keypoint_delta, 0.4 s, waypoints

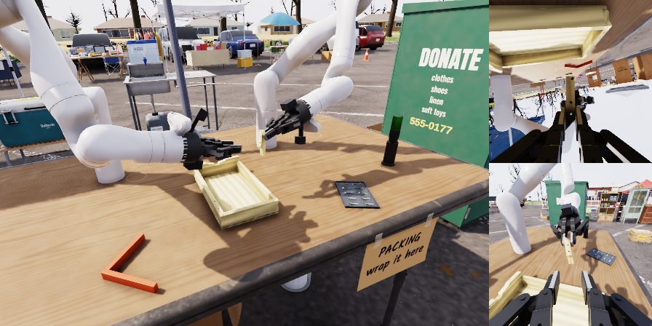R -51 263 655, 78 26 58, 60 0 -80, 33. L 63 260 746, -78 30 -55, 52 -18 -83, 13. Camera 460, -2 43 90, 100 4 0

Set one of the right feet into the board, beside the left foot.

R500500501499499499499499499 L473498472492494507503482485
